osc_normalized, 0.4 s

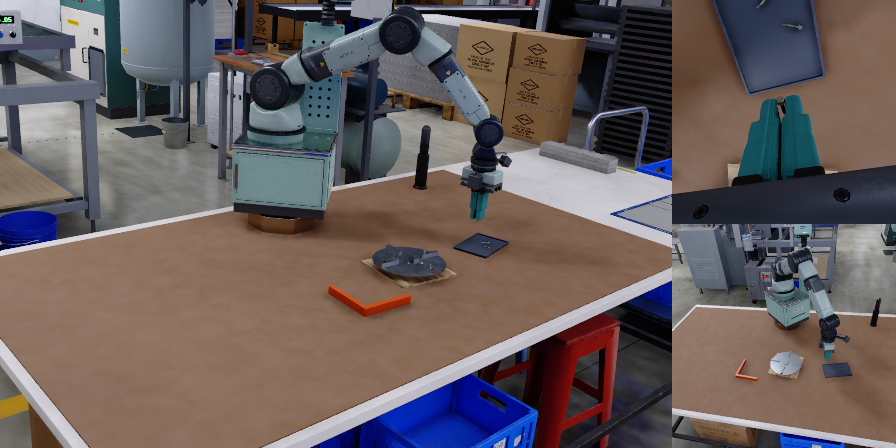R 97 522 108, -1 1 -100, 58 82 1, 6. Camera 1976 261 739, -94 -5 -35, -8 99 7

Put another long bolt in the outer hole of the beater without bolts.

[0.239, -0.365, 0.029, 0.263, 0.346, -0.122, 0.99]
